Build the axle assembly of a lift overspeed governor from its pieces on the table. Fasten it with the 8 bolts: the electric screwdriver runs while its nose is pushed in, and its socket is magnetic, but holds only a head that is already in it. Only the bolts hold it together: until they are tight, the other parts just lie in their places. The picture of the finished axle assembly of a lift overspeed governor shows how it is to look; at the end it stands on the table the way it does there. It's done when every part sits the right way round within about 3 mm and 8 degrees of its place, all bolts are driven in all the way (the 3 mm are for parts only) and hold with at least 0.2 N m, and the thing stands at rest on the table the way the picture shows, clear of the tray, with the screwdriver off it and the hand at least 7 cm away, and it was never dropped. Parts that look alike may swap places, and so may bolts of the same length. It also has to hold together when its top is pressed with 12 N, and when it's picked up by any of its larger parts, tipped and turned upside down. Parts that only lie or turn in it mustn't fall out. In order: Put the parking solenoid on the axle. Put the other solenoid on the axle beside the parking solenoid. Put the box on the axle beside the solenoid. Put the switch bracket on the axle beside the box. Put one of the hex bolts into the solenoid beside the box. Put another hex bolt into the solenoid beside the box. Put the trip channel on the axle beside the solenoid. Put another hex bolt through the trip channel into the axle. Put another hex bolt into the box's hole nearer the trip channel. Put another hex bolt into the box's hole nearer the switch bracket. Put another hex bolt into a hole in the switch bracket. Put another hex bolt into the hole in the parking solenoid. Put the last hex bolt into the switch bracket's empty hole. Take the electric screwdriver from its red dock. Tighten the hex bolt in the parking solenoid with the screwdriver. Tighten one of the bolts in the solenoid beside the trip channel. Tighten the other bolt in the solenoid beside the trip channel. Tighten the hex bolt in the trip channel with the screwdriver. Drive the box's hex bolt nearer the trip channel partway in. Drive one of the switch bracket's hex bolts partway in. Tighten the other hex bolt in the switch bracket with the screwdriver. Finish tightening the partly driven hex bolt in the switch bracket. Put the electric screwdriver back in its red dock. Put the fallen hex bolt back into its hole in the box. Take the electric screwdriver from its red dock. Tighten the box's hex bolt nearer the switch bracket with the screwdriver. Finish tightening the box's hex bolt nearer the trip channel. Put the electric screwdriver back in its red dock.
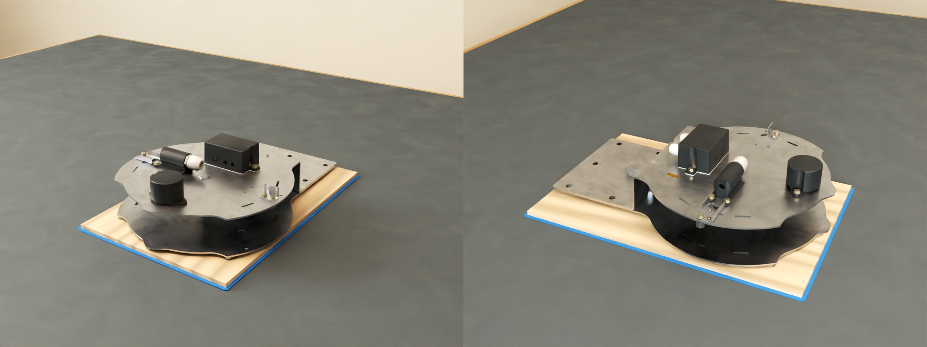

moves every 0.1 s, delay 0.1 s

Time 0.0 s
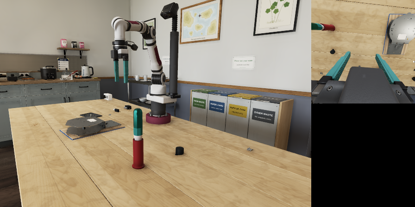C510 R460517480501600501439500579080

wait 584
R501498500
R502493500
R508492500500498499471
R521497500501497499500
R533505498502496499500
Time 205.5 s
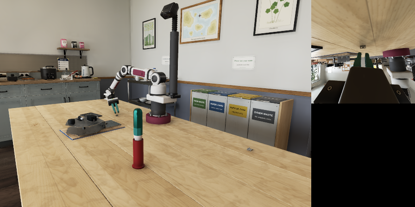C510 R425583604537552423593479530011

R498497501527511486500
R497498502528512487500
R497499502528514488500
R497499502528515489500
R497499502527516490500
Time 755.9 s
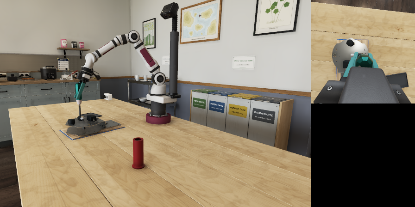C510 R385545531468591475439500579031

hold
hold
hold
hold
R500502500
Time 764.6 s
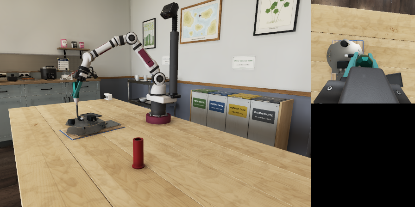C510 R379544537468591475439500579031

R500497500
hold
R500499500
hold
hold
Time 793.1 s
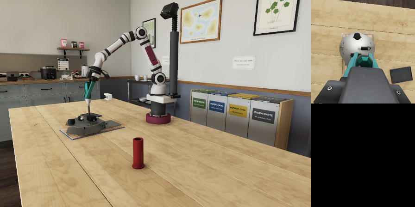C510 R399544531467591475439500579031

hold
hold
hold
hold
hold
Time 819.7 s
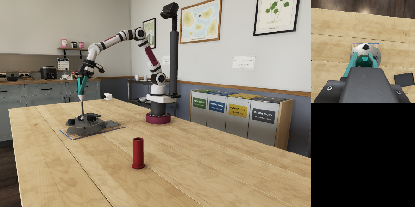C510 R396535512468592476439500579031

R511509511
R516511513
R515512511
R509512506
R503511503
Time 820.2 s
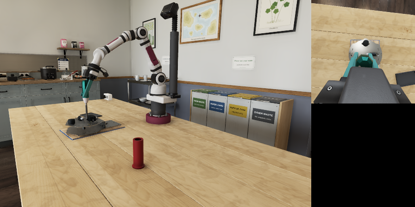C510 R401541516467591475439500579031

R500509501
R500506501
hold
R500500500
hold
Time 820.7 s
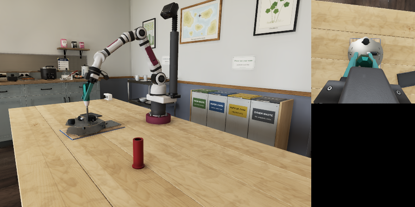C510 R402544517468591475439500579031

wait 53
R501499500
hold
R501499501
R501499502
R502498502
R502499501
hold
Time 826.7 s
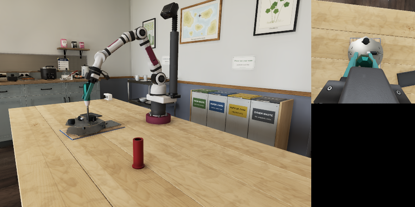C510 R402544517468591475439500579031

R502500501
R502499501
hold
hold
hold
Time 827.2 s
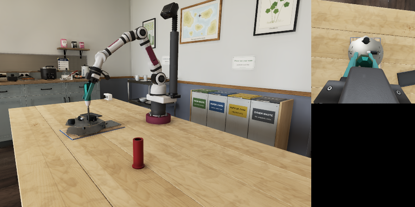C510 R403544518468591475439500579031

R501499500
hold
hold
hold
hold
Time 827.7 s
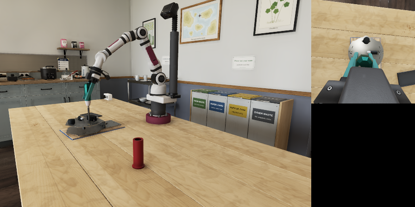C510 R403544518468591475439500579031

hold
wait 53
R500499499
hold
R500500498
R501500498
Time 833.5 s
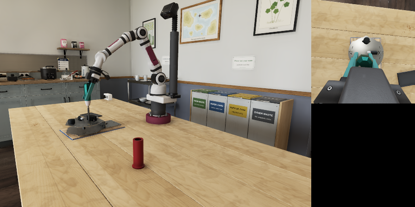C510 R403544517468591475439500579031

R502499498
R503498498
R503499497
R503499497
R502499498
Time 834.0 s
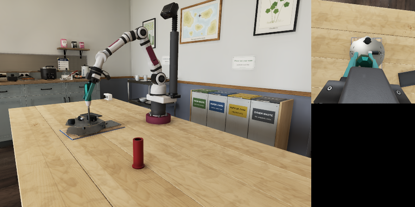C510 R404544516468591475439500579031

R502499499
R502499499
R502499498
hold
R502499499
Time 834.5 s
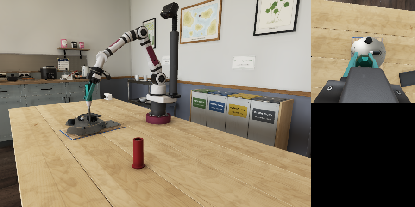C510 R405544515468591475439500579031

R502499499
R502498498
R502498498
R502499499
R502499499
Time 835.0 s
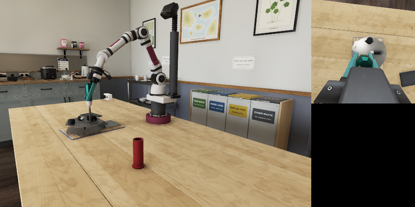C510 R406544514468591475439500579031

R502499499
hold
hold
hold
hold
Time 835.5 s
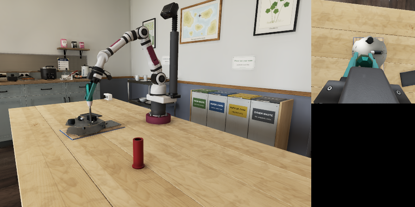C510 R407544514468591475439500579031

hold
hold
hold
hold
hold
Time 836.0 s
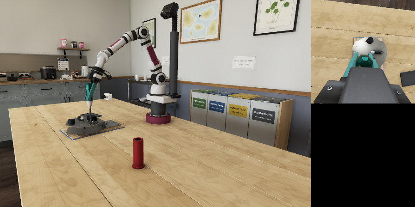C510 R407544514468591475439500579031

hold
hold
hold
hold
hold
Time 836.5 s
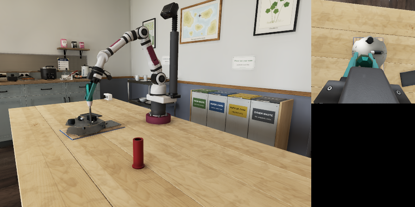C510 R407544514468591475439500579031

hold
hold
hold
hold
hold
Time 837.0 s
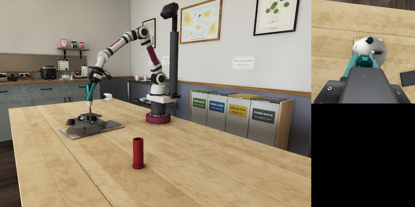C510 R407544514468591475439500579031

hold
hold
hold
hold
hold
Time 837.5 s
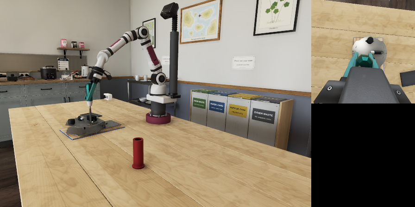C510 R407544514468591475439500579031

hold
hold
hold
hold
hold
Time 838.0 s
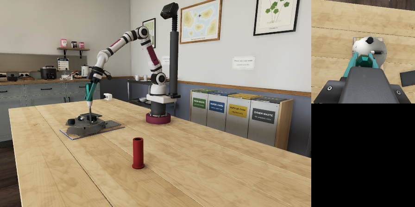C510 R407544514468591475439500579031

hold
hold
hold
hold
hold
